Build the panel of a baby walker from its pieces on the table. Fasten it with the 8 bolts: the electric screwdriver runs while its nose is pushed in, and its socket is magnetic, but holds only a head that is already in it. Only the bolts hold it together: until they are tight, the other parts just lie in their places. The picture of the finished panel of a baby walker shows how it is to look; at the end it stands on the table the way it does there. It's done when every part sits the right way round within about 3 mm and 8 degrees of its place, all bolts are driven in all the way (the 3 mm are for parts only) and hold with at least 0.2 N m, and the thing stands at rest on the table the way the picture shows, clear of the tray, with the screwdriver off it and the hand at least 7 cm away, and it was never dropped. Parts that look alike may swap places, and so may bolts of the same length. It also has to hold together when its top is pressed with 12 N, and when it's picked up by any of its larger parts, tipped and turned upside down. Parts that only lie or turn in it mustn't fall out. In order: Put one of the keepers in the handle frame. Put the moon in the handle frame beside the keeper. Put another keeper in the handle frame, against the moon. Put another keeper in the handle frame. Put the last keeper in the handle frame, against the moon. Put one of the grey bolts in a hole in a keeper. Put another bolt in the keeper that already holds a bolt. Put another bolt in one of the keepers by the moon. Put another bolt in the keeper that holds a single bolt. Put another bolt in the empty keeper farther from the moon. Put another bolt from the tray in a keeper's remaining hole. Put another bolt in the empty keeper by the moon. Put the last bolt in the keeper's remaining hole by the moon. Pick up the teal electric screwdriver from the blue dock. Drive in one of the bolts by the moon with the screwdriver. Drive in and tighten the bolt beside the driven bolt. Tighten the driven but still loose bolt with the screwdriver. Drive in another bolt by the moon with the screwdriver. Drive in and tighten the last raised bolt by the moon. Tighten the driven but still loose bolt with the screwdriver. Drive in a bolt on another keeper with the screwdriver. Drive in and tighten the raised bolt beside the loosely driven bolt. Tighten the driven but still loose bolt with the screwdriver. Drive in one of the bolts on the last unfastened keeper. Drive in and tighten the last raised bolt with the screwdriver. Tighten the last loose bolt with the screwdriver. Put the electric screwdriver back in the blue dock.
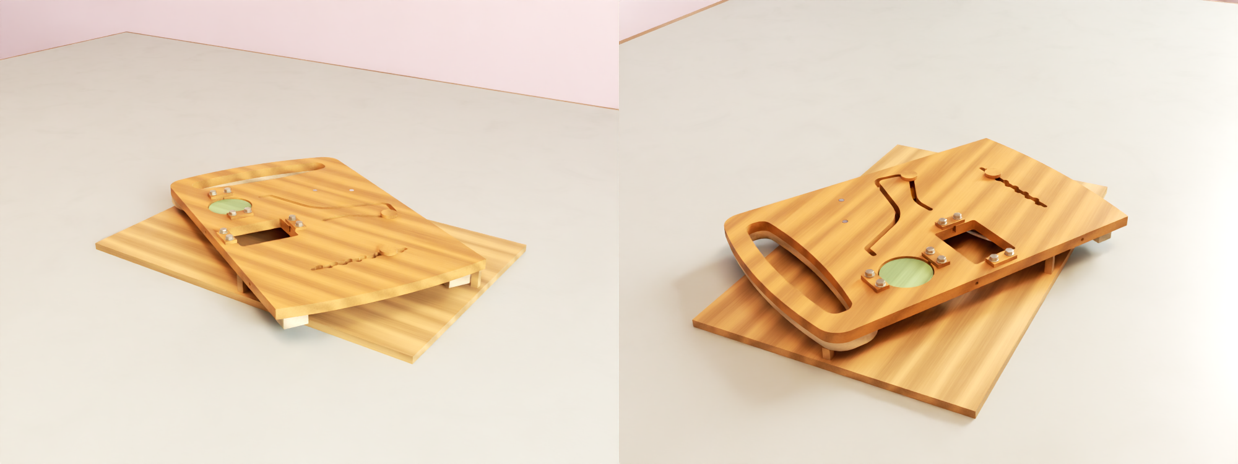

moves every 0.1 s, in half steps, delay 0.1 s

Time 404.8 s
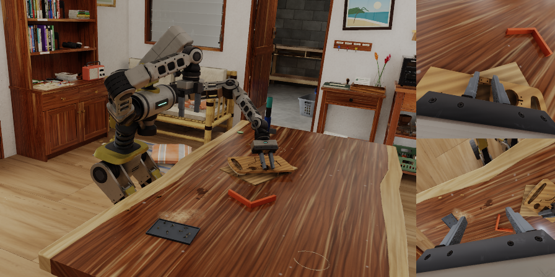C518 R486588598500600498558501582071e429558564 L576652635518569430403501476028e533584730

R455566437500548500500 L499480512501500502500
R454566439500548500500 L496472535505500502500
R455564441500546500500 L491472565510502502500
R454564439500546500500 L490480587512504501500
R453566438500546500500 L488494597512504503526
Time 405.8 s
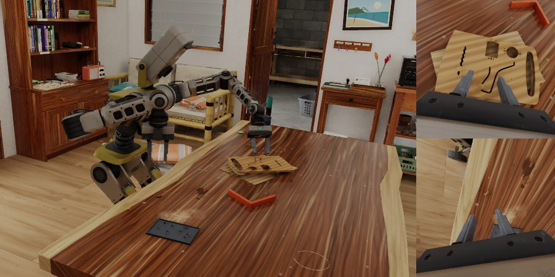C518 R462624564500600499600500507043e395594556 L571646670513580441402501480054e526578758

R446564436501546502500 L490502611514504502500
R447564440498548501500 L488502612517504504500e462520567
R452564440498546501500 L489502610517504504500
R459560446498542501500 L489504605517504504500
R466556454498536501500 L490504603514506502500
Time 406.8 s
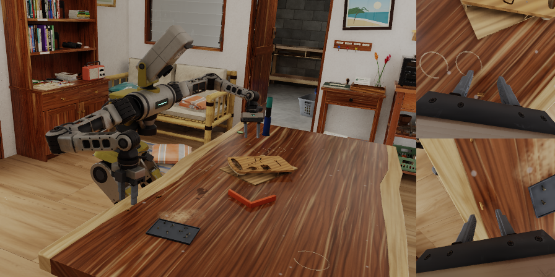C518 R442651539499600500585501447043e377609566 L565646727505593464401501487054e505588789

L490502607516504502500
R500500500 L489500605516504502500
L493500604514504502500
L492498606514504502500
L488496608516504502500
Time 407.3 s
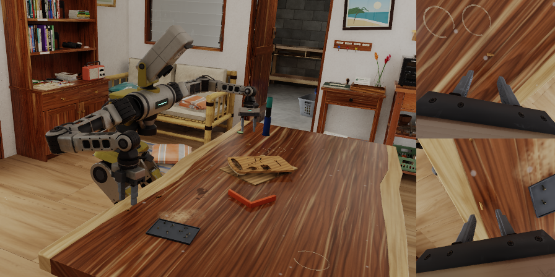C518 R442651539499600499584501446043e377609566 L563646755503597477400501491054e495593796

L488498606516504502500
L490500603516504502500
L489502603516504502500
L488502606515504500500
L490508596513504501500e485516506
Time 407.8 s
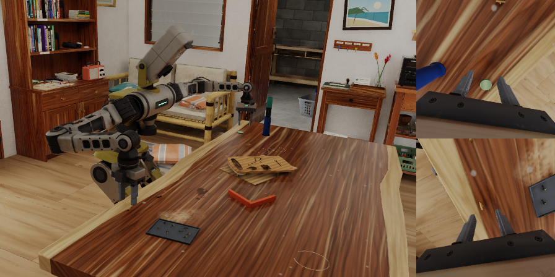C518 R442651539499600499584501446043e377609566 L559646784501600491400500495054e488597799

Re498496501 L493514579513502501500
L498516551e495508502
Re498494501 L499516522
L501514506502500499500e498508501
Re498492501
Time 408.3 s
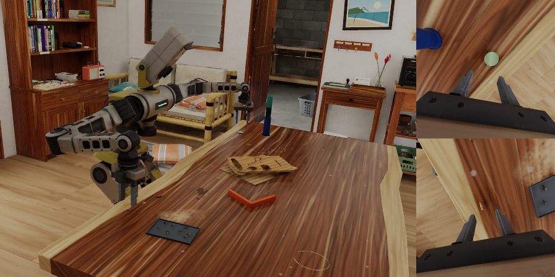C518 R442651539499600499584501446043e377610566 L557649802500600499400500497054e485599800

Le500508500
Re498494501 L499498498
Le500506500
Re498494501
hold
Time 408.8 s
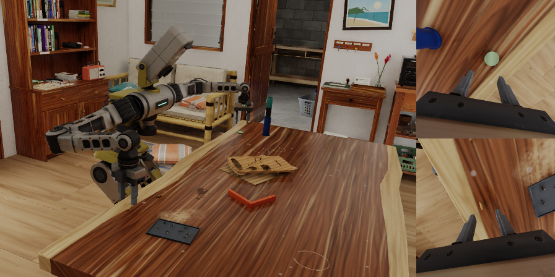C518 R442651539499600499584501446043e377609566 L557650802501600499400501497054e485599800

hold
L500502500
hold
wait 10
L500500500500500500494
L499504494500492500500e500508500
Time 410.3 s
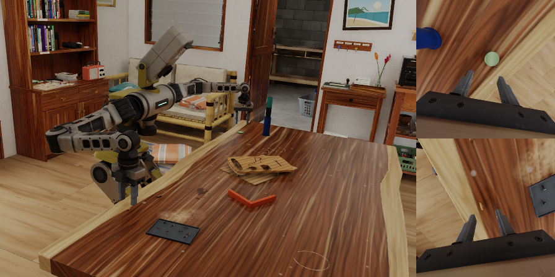C518 R442651539499600499584501446043e377609566 L557650802501600499400501497054e485599800

L496510486500476500500
L495518478501452502500
L495526469500428500500
L494534467500422500500
L493536475500432500500
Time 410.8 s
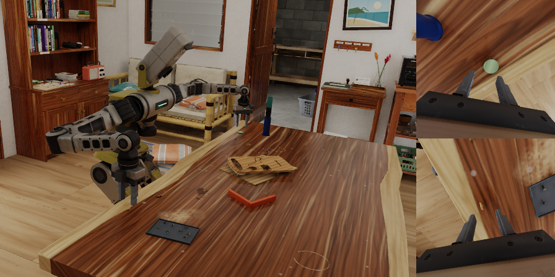C518 R442651539499600499584501446043e377609566 L557654797501600500407501464048e485600800

L495530485500454500500
L499520494500478500500
L499510498
L500504500
hold
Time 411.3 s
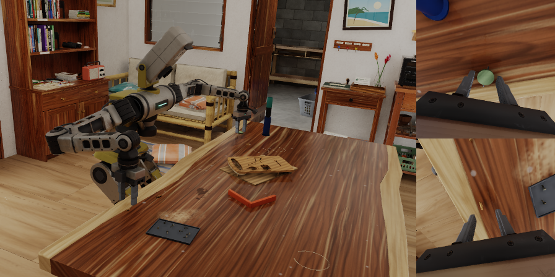C518 R442651539499600499584501446043e377609566 L556660793501600500425501433048e484600800

hold
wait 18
L500502500
L498502501500500500460
L498502501500500500460
L500500500500500500460
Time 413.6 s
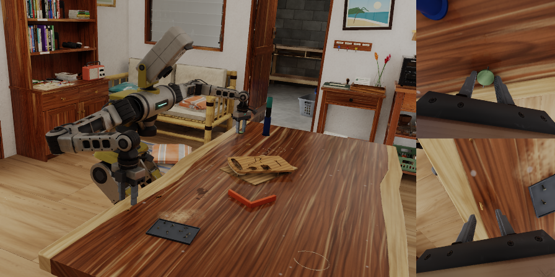C518 R442651539499600499584501446043e377609566 L556661793501600500425501434037e484600800

hold
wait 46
L500494500
L500482500
L498466495500498500500
L497444484500494500500
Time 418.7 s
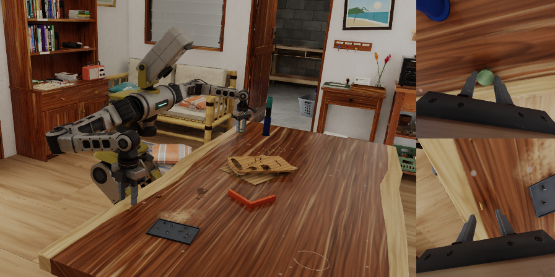C518 R442651539499600499584501446043e377609566 L556658793501600500425501433037e484600801

L498436466500490500500
L500450436500486500500
L503472413500482500500
L504488404500480500500
L502496401498480501500
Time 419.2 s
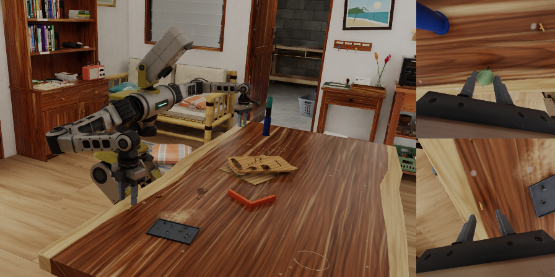C518 R442651539499600499584501446043e377609566 L556646777502600501434501425037e486598800

L501502397498480501500
L501504397498480501500
L501504397498480501500
L501502397500478500500e549474468
L500500395500478500500
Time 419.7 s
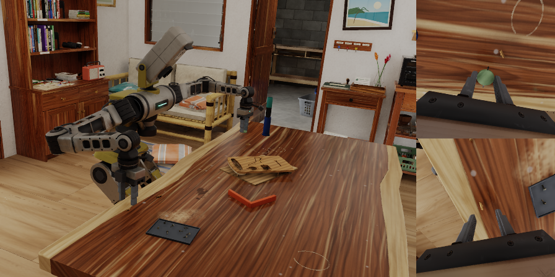C518 R442651539499600499584501446043e377609566 L557646753501600500448500415037e497594794

L502498394499480498500
L502502396498480501500
L502502396498480501500e557476440
L503500398500480500500
L502496401499478498500
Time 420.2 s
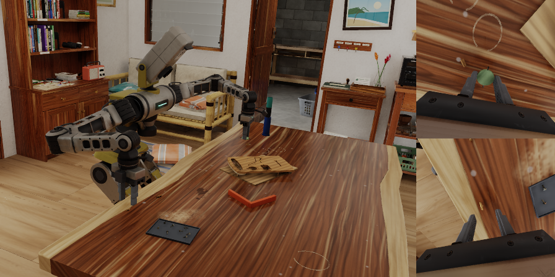C518 R442651539499600499584501446043e377609566 L557647721501600500467500406037e513587781

L501498399500478500500
L503500398500480500500
L505500397500480500500
L503500398497480499500e535486415
L502500396497480499500
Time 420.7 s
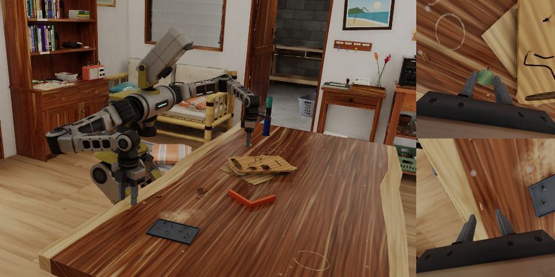C518 R442651539499600499584501446043e377610566 L558647694500600500486501401037e526583761

L502500396499480498500
L501500393500480500500
L501496393500480500500
L500494395500480500500
L501496397499480498500
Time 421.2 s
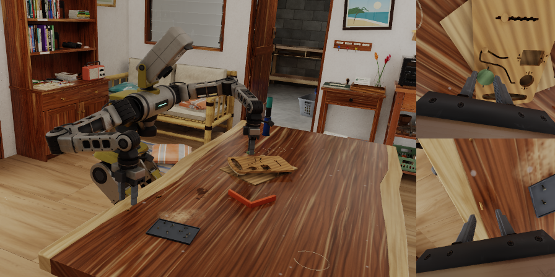C518 R442651539499600499584501446043e377610566 L559646665500600501505501400037e532582734

L499502398499480498500
L498510407499482498500
L500518426499484498500
L502522449497488499500
L504520474
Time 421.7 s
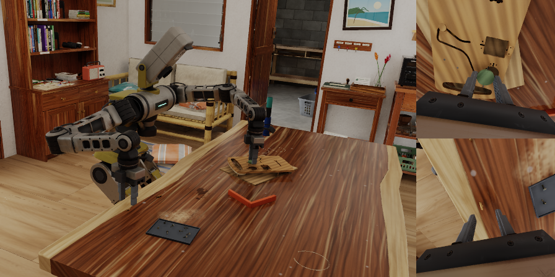C518 R442651539499600499584501446043e377610566 L558648641501600500522500403037e529585708

L503514492
L502508499500500500500
hold
hold
hold
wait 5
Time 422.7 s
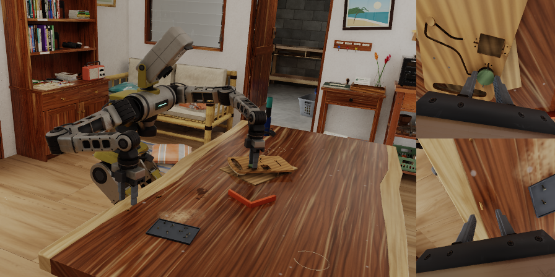C518 R442651539499600499584501446043e377610566 L559651639501600500524500403037e528588705

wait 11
L500504500
L501506502
L503508501
L503508501
L500506500
L500504500
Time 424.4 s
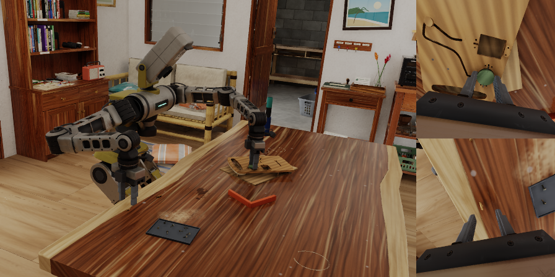C518 R442651539499600499584501446043e377610566 L559653639500600500524500403037e529589705

hold
L499502498
hold
L501502497
L502502499
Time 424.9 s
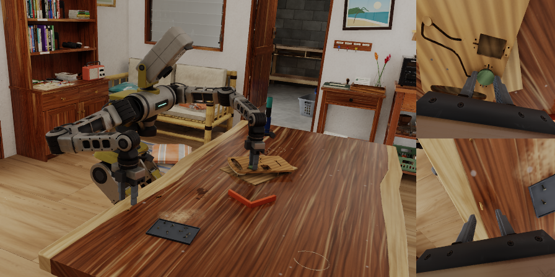C518 R442651539499600499584501446043e377610566 L559653639501600500524500403037e528589704

L501502502
hold
L498500501
hold
hold
hold
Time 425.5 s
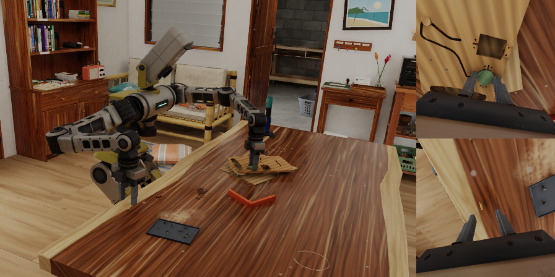C518 R442651539499600499584501446043e377610566 L559653639501600499524499403037e529589705

hold
L498502501
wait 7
L498502501502500499515
L498502501502500499505
hold
L500500500
hold
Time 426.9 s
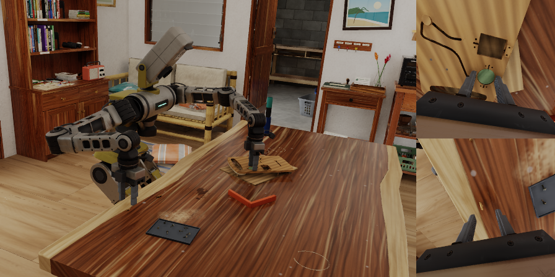C518 R442651539499600499584501446043e377610566 L559654639501600500524500403042e529589704

hold
L500498500
L500494500
L500486500498500501506
L500482500
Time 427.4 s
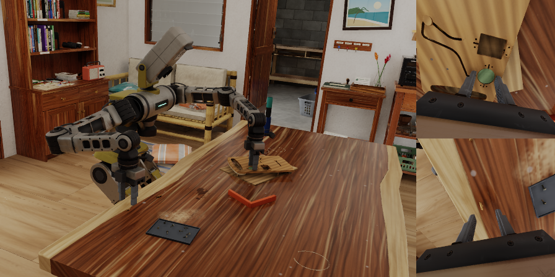C518 R442651539499600499584501446043e377610566 L559653639501600500524500403042e529589704

L500482500
L497486499
L498490501
hold
hold
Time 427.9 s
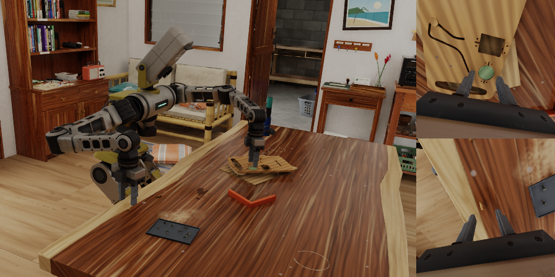C518 R442651539499600499584501446043e377610566 L559649639501600499524499403048e529587705

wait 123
R500502500496486502500 L502494505
R499502503495466502490 L503488516
R499502507490444502500 L503486542
R495504509486426504500e486508513 L503486571500500500496
R495506509484416503500 L501492591
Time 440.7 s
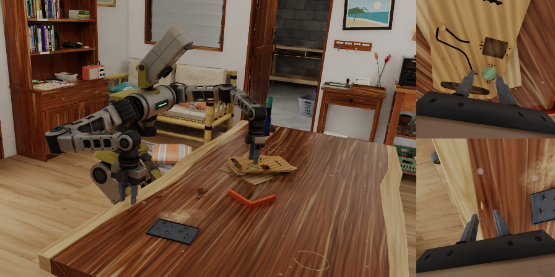C518 R442652540498600495595500468033e376609566 L559647643501600500524499403048e530585710

R497506508482414499500 L500500598501498502500
R496508511483412496500e467520530 L498506606
R496506511485412496500 L499504607e494490601
R495508509486416493500 L498500606
R496508506487418490500e465522546 L499498601502498499500
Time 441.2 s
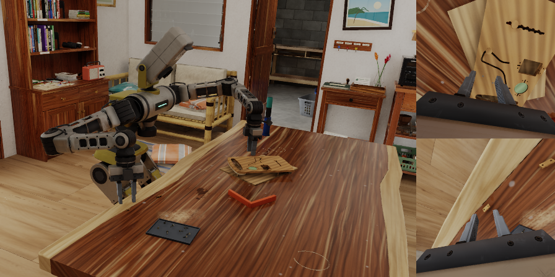C518 R441653542509598482589501546033e369614573 L559647670501600500524499403044e532582737

R496510506490436491500 L501500602
R500510504493458494500 L505500605
R499508503497478497500 L505502605
L502502600
R500500500 L499502603501498502500
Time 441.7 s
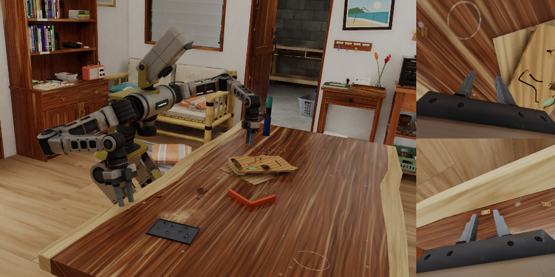C518 R440656544524595482556502583033e363617582 L559647698501600500525499403044e525582762

L500502609
L500502609
L502500604
L502506589
L504514573500498500500
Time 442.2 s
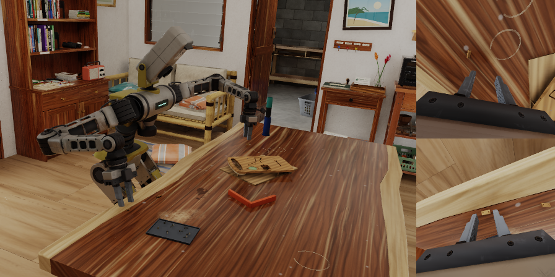C518 R440656544524595482556501583033e362617582 L559647727501600500526500403044e512587782

L503520547
L503518521
L501512506
hold
hold
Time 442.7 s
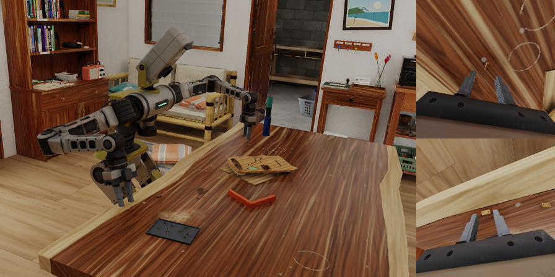C518 R440656544524595482556501583033e362617582 L560651738501600500527500404044e507590787

hold
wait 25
R500502500500500500503
R500510500
R500516500
R498516501500500500495e499508503
